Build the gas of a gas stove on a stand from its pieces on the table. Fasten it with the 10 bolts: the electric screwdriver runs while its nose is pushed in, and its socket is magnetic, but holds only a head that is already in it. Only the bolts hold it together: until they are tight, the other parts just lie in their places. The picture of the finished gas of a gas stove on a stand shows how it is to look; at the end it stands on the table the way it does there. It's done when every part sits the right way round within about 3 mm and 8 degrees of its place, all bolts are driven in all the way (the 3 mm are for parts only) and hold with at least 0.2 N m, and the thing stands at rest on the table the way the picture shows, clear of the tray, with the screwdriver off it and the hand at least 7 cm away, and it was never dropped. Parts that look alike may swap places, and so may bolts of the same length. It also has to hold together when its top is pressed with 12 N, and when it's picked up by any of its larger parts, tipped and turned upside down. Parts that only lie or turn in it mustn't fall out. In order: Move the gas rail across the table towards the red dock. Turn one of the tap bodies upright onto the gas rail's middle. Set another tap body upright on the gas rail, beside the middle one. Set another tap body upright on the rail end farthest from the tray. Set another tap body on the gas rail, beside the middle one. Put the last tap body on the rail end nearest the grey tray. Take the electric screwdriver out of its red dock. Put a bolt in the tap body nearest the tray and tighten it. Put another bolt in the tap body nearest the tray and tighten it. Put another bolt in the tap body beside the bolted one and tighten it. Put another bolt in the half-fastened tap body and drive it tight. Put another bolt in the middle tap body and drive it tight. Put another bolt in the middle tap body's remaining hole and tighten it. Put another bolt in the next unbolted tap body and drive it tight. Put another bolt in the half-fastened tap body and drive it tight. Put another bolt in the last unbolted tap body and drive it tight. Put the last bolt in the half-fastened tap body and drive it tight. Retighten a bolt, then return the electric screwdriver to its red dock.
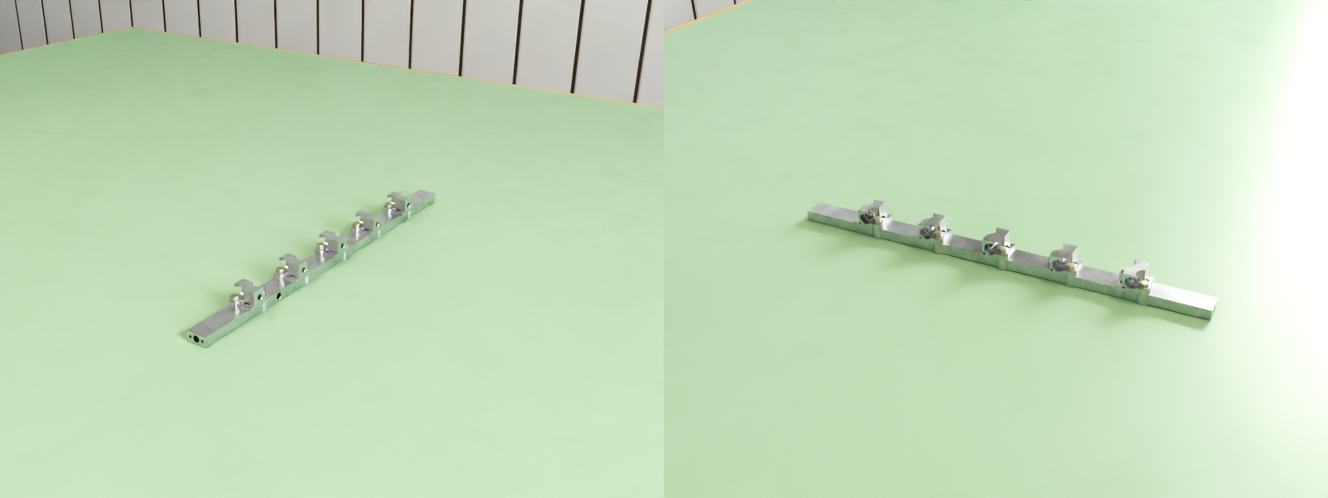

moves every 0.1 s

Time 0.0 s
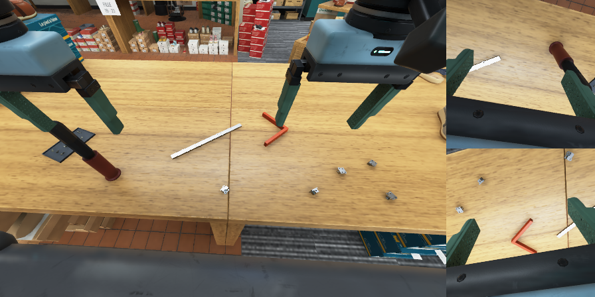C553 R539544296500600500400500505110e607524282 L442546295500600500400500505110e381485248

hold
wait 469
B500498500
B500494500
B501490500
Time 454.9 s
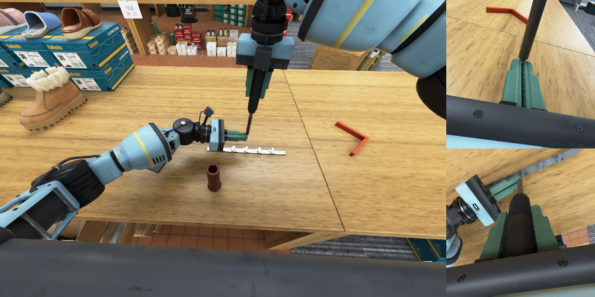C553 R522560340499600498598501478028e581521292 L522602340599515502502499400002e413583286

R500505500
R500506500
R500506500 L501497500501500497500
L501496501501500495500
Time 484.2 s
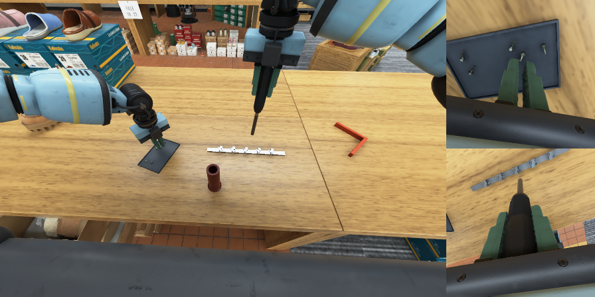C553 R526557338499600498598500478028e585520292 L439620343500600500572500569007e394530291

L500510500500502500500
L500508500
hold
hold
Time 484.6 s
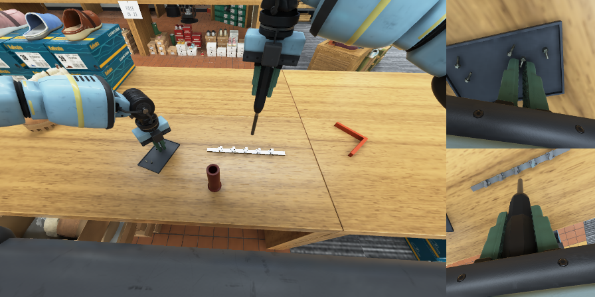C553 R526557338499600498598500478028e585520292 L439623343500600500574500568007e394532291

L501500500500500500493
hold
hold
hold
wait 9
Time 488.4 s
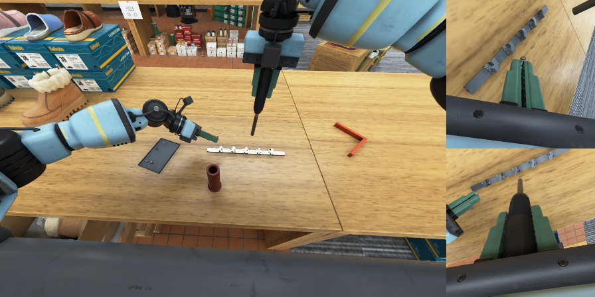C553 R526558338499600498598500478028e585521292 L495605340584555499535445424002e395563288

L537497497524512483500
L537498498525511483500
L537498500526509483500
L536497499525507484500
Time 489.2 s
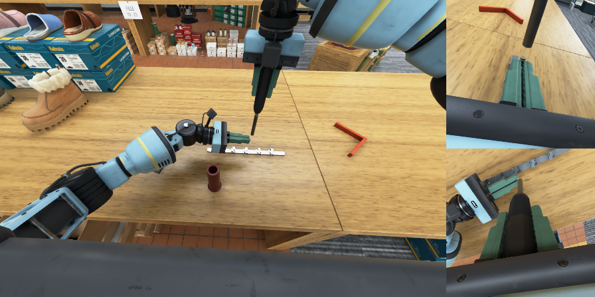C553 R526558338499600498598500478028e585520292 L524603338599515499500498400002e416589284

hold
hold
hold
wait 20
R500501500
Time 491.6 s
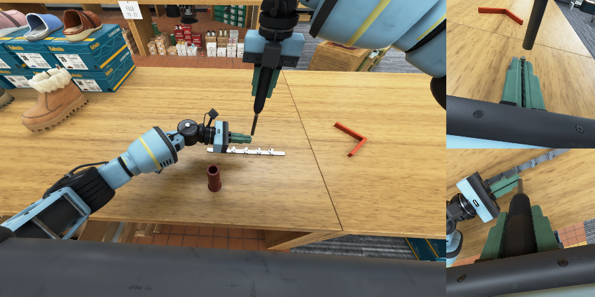C553 R526558338499600498598500478028e585520292 L526603338599515499499499400002e417589284

R500504501
R501506501
R501507500 L500499500
R500506499
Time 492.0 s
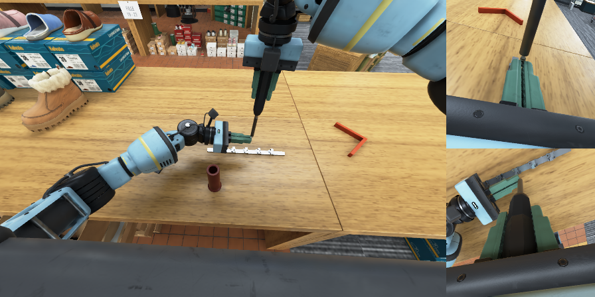C553 R526560338499600498598500478028e585522292 L526603338599515499499499400002e417589284

R500505499
R500506500
R500507501 L500498500500500499500
R500506500500500500500 L501497500500500497500
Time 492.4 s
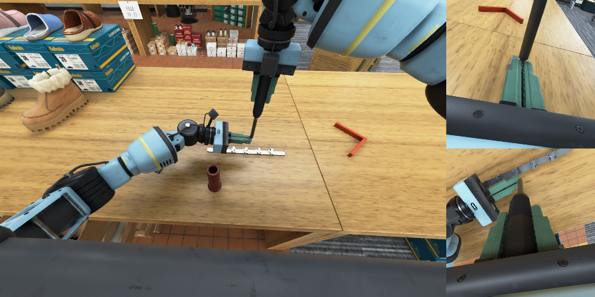C553 R526562338499600498598500478028e586523292 L526603338599515499499499400002e417589284

R500505500 L501497500501500495500
L501497500501500494500
L501497500500500494500
L501497500500500494500
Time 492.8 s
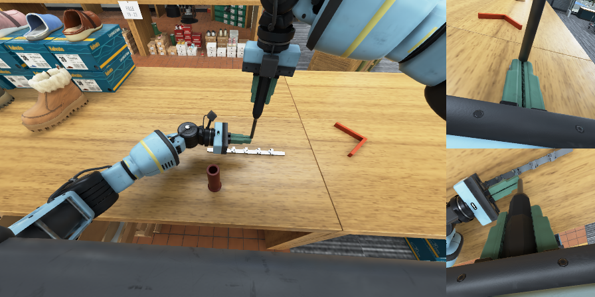C553 R526563338499600498598501478028e586523292 L526603338600509499499500400002e419592283

L502497500500500495500
L501497501500500496500
hold
hold
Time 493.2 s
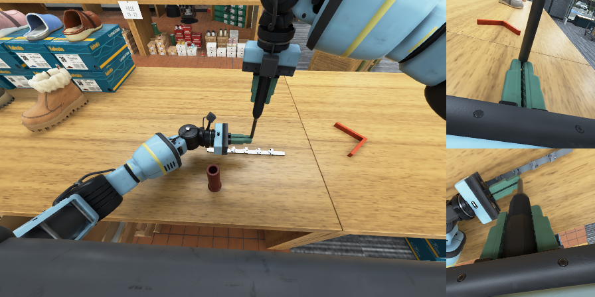C553 R526563338499600498598500478028e586523292 L526603338600504499499500400002e420594282

hold
R501501500
R501499500
R501498500
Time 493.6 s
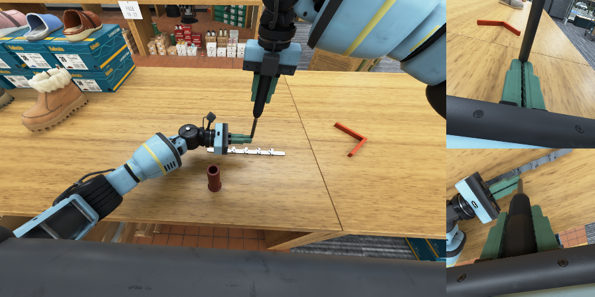C553 R526562338499600498598501478028e586523292 L526603338600504499499500400002e420594282

R500499500
R500499500
hold
hold
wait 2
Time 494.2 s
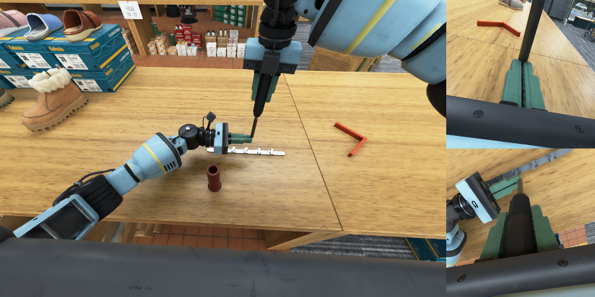C553 R526561338499600498598501478028e586522292 L526603338600503499499500400002e420594282

hold
hold
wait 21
L500500499500499500514
L500500499500499500507
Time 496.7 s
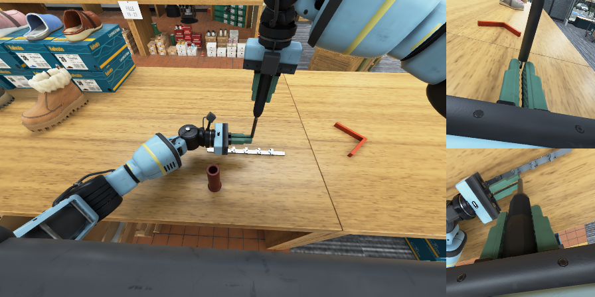C553 R526562338499600498598501478028e586523292 L526603338600503499499500400010e420594281

L500500500500500500500
hold
L498500500
L491501500500500502500
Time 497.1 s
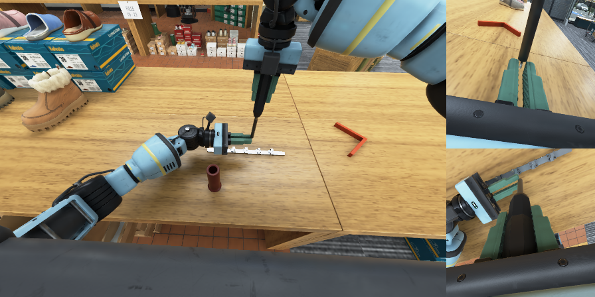C553 R526562338499600498598500478028e586523292 L526603338600504499499500400007e420594281

L484504501500501506514
L479509503501502515500
L479514504501502523521
L480517505501502527500
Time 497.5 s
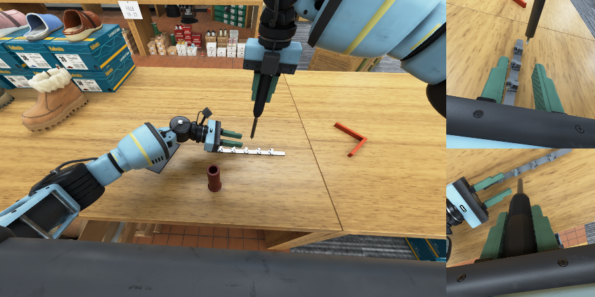C553 R526562338499600498598500478028e586523292 L517607340596529497497500400031e412585285

R500502500 L484521504501502527500
R500508500 L490523502501502527500
R500516500 L494523500501502524500e509468518
R500525500 L497519500501502518500
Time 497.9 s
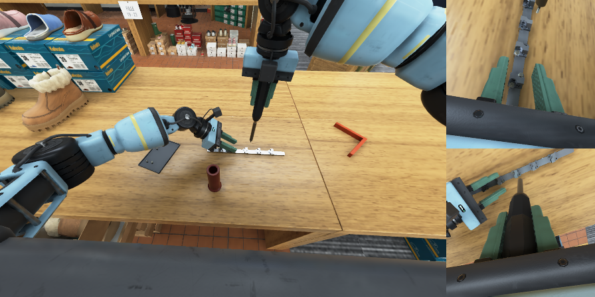C553 R526567338499600498598500478028e586525292 L513617341579562495494500400031e411571293

R500530500 L498515500500501512505
R500527500 L500512500
R500520499 L500508500500500501497
R500514499 L501504499
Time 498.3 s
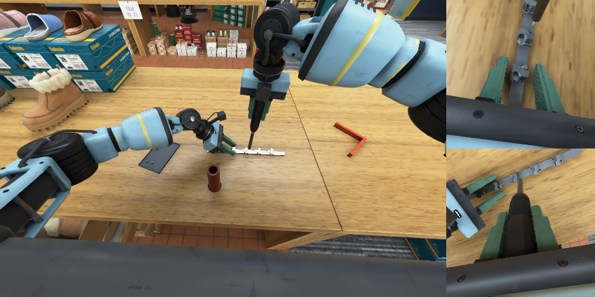C553 R526579338499600498598500478028e588531293 L512622341574567495493500400032e414569295

R500509499 L501501499500500500468
R500504499
L500500500
hold
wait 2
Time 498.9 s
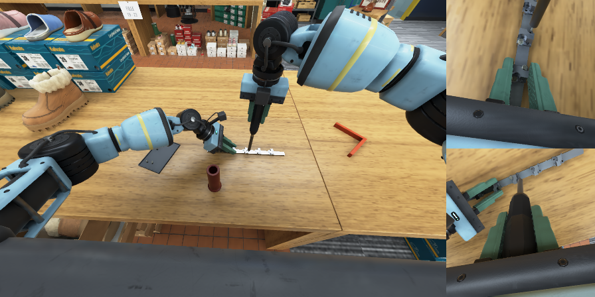C553 R526580338499600498598500478028e588532293 L513622341574567495493500400019e414569295

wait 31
R499499500
R498499501
R497500501
R498501500
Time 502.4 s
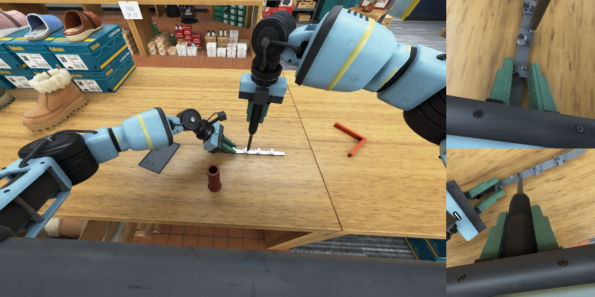C553 R525581338499600498598500478028e587532293 L513622341574567495493500400019e414569295

R500502499
R500503500
R500503500
R500504500
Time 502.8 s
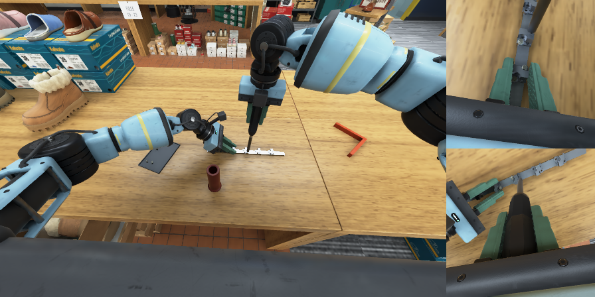C553 R525582338499600498598500478028e587533293 L513622341574567495493500400019e414569295

R500504500
R500504500
R500499500
hold
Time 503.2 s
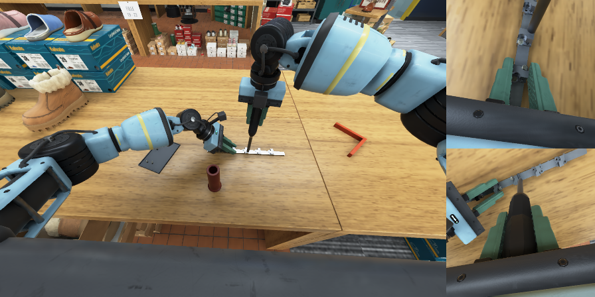C553 R525583338499600498598500478028e588533293 L513622341574567495493500400019e414569295

hold
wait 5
R499500500
R499502500
R499505500
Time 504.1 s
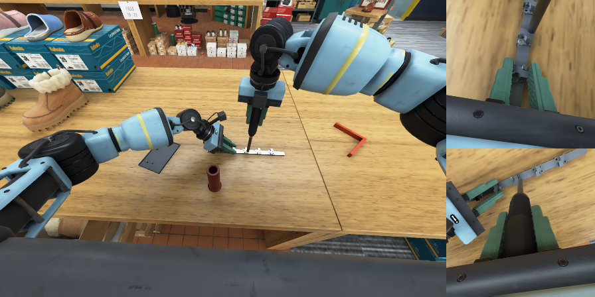C553 R525583338500600498598500478028e587533293 L513622341574567495493500400019e414569295

R500506500
R500506500
hold
R500505500
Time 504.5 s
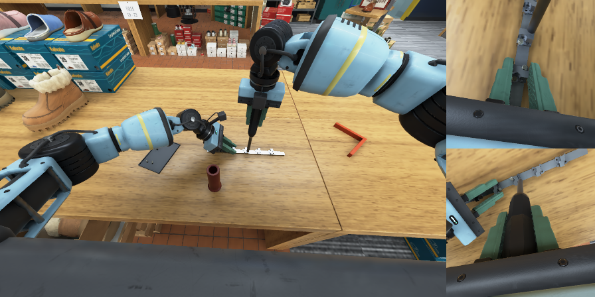C553 R525584338500600498598500478028e587534293 L513622341574567495493500400019e414569295

R500506500
hold
hold
R500506500
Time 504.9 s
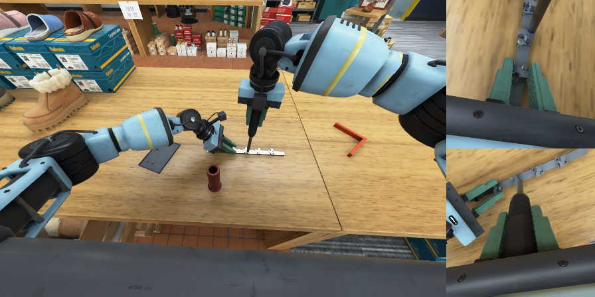C553 R525584338500600498598500478028e587534293 L513622341574567495493500400019e414569295

hold
R500506500
hold
R500506500
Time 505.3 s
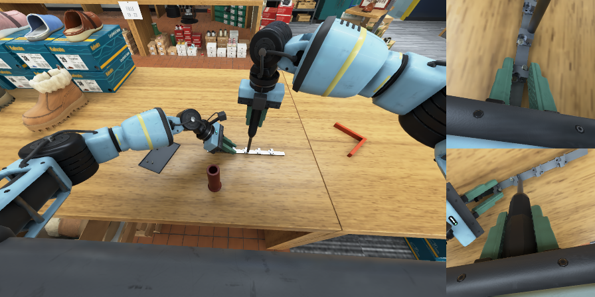C553 R525584338500600498598500478028e587534293 L513622341574567495493500400019e414569295

hold
R500506500
R500507500
hold
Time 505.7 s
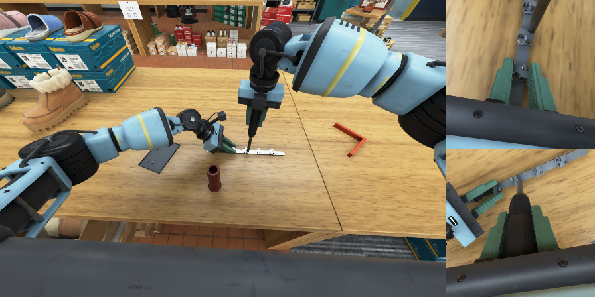C553 R525585338500600498598500478028e587534293 L513622341574567495493500400019e414569295

hold
hold
R500506500
hold
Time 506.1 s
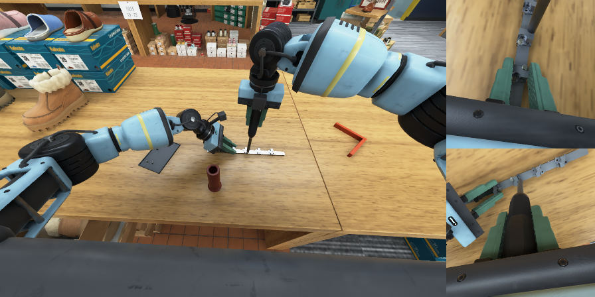C553 R525585338500600498598500478028e587534293 L513622341574567495493500400019e414569295

hold
R500506500
hold
R500507500
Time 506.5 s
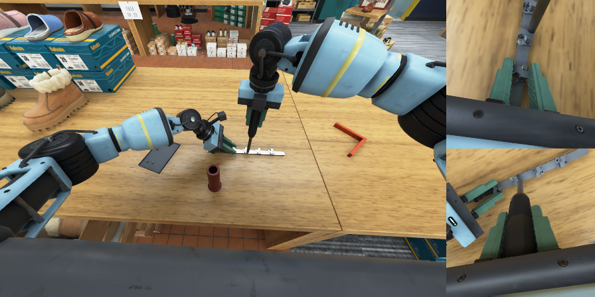C553 R525585338500600498598500478028e587534293 L513622341574567495493500400019e414569295

hold
hold
hold
hold
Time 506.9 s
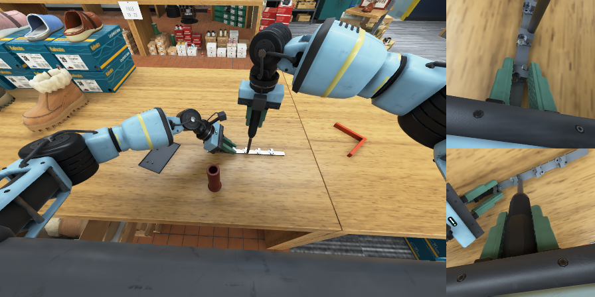C553 R525585338500600498598500478028e587535293 L513622341574567495493500400019e414569295

hold
hold
hold
R500507500
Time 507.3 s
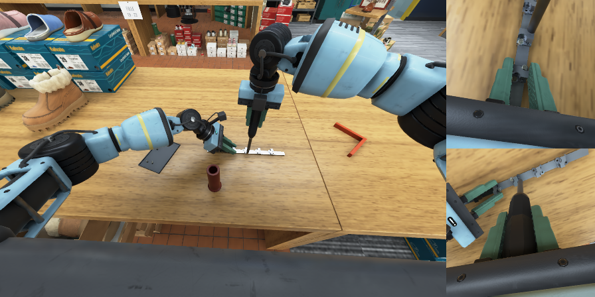C553 R525585338500600498598500478028e587535293 L513622341574567495493500400019e414569295

hold
hold
hold
hold
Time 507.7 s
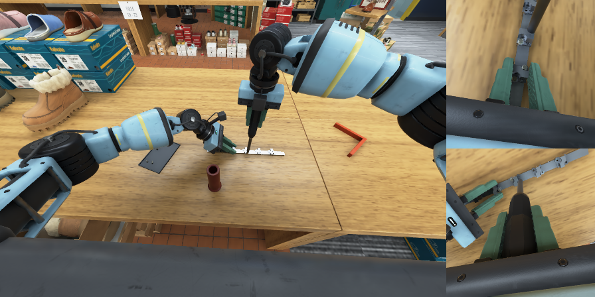C553 R525585339500600498598500478028e587535293 L513622341574567495493500400019e414569295

Re500530501
hold
hold
R500506500
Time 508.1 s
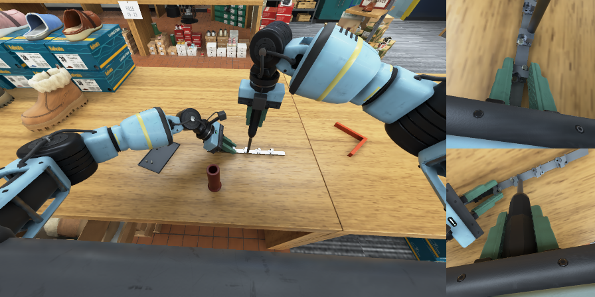C553 R525584338500600498598500478028e587540294 L513621341574567495493500400019e414569295

hold
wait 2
R500502500
R500497500
R500493500
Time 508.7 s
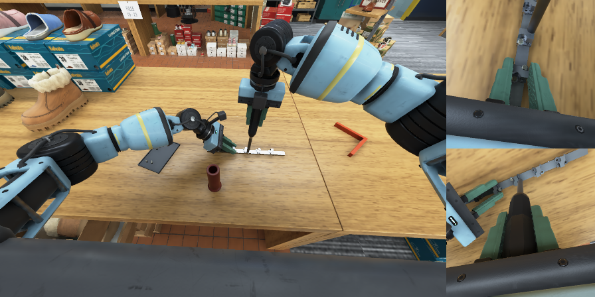C553 R525583338500600498598500478028e587540294 L513621340574567495493500400019e414569295

R500489500
R499479500
R499473500
R501466501e498474499
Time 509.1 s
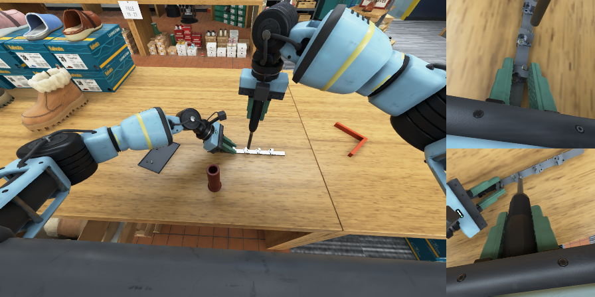C553 R525576338499600498598500478028e586536294 L513621340574567495493500400019e414569295

R503460501e499464497 Le501498499
R511462501e504465494
R519469503 L500500500500500500514
R521482503 L500502499500500500513
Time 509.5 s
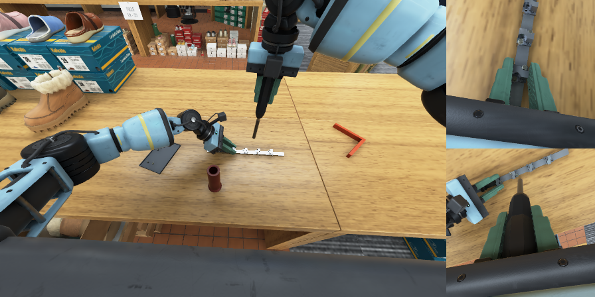C553 R530563340499600498598501478028e588525292 L513623341574567495493499400021e415570295

R517489503e509491495 L500499500500500500500
R509494502 L498492501499499500500
L496484500496496501500
L493478500490490505500
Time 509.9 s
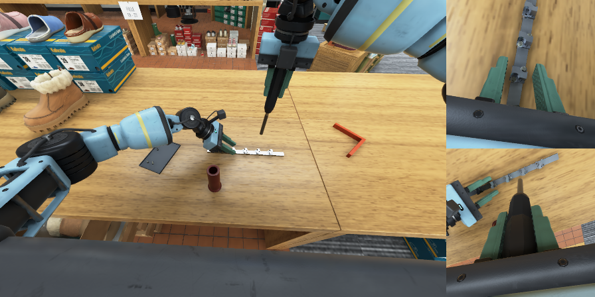C553 R534560340499600498598501478028e590522291 L512620341573568495496497400032e413567295

L490475501484484508496
L486479502481480510500
L480486502480478511500
L475491504481476510500
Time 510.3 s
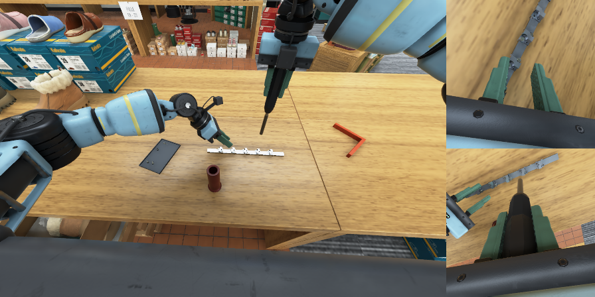C553 R534560340499600498598500478028e590523291 L506611342565576495526472408028e410556298

L472495505482476510496
L471497505482476510500
L470497505483475510500
L469499505484474510500
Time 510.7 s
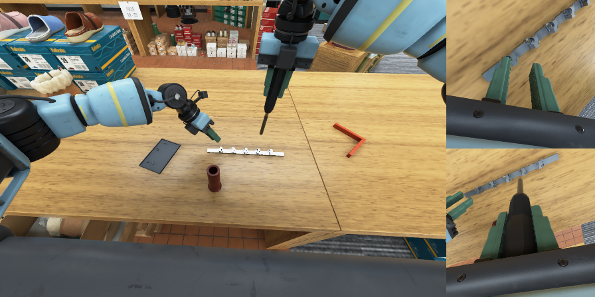C553 R534560340499600498598500478028e590523291 L493609344554584496562457434024e405548297

L468501505485473510496
L467502505486473510500
L467502505487473510500
L467502505487473510500
